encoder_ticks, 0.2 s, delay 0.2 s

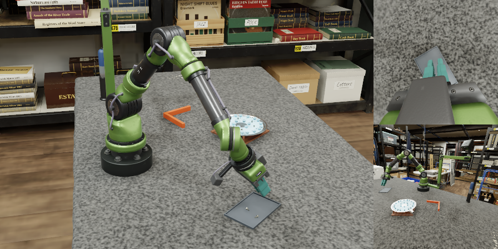R joints 55 35 -5 100 34 57 -126, 343 -339 836, 52 17 -84, 30 -95 0, 12. Camera -90 -1337 1534, 19 88 -43, 98 -21 1
2668,2443,1989,3183,2438,2696,614,12

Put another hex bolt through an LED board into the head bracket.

2657,2517,1914,3159,2530,2715,511,12
